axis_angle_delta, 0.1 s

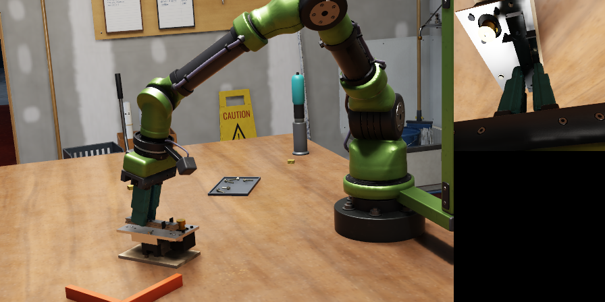R 444 -22 80, 18 -18 -97, 73 69 1, 14. Camera 561 1185 455, -22 -95 -22, -97 24 -7

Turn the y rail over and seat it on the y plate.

position: 0.0 0.0 -0.1; rotation: -0.52 0.44 0.74 0.3; gripper: 0.0
